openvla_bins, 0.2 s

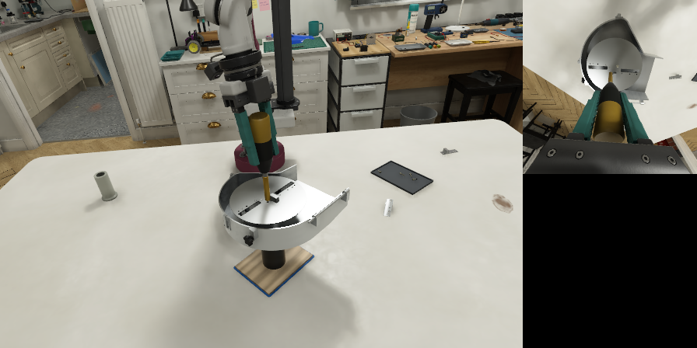R 4 -37 609, 23 89 40, 76 -42 50, 36. Camera 613, -9 -83 -56

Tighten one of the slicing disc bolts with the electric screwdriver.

128 128 128 128 128 128 0
